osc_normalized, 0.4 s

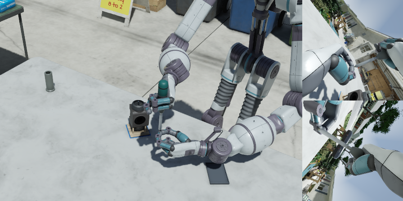R 804 125 319, 99 -17 1, 17 98 5, 0, tips 48 76 128, 30 48 84, 8 47 83. L 726 141 155, 18 -97 14, -98 -17 7, 0, tips 25 -51 133, 28 -66 135, 9 -56 79. Base. Camera 1482 913 1112, -54 -59 -60, -76 64 5

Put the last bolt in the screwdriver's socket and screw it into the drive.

[0.000, 0.000, 0.000, 0.000, 0.000, 0.000, 1.00, 0.000, 0.000, 0.000, -0.010, 0.000, 0.000, -0.003, -0.006, -0.006, -0.004, -0.002, 0.018, 0.000, 0.000, 0.000, 1.00, 0.004, 0.007, 0.006, 0.000, 0.000, 0.000, 0.000, 0.006, 0.019, 0.000, 0.000, 0.000]
